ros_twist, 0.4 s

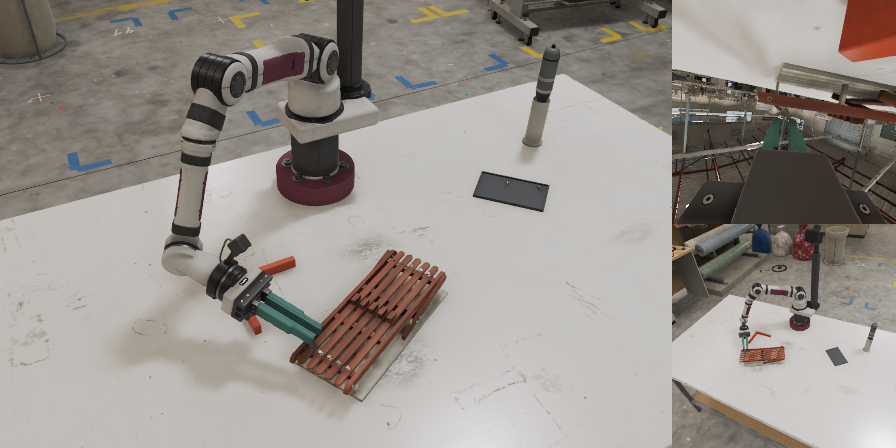R 447 -218 76, 80 56 -24, -58 81 -7, 11. Camera 1057 -483 827, -69 35 -63, 45 89 0

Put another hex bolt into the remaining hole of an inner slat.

twist: {linear: {x: -0.082, y: 0.185, z: 0.039}, angular: {x: -0.44, y: 0.10, z: 0.38}}
gripper: {position: 0.011}
